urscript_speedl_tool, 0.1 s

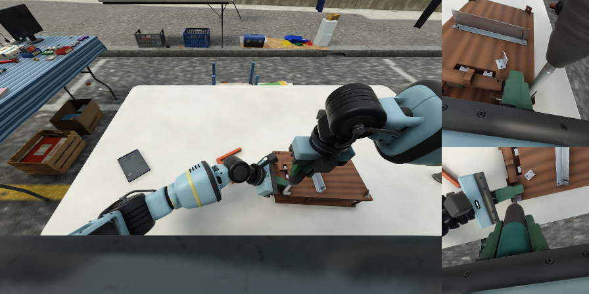R 219 377 212, 1 100 2, 100 -1 -5, 33. L 233 516 240, 90 44 -4, -5 0 -100, 0. Base. Camera 608, 0 78 62, 100 0 0

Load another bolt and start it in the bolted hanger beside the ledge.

speedl(in_tool([0.000, 0.000, 0.000, 0.00, 0.00, 0.00]), a=5) # right
rq_move(254) # right
speedl(in_tool([0.000, 0.000, 0.000, 0.00, 0.00, 0.00]), a=5) # left
rq_move(255) # left
set_base([0.000, 0.000, 0.00])
